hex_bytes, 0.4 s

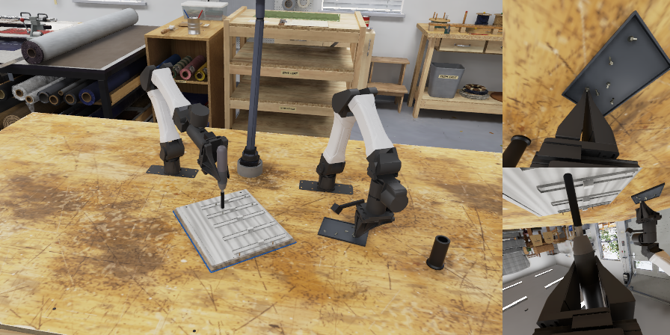R -77 640 1080, 57 30 -77, 81 0 59, 31. L 341 779 982, 0 100 0, -13 0 99, 2. Camera 798, 1 49 87, 100 -2 0

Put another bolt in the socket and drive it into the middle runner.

7497FD7DB8A587D8C4A5590F7BE70A8368C7897FBB
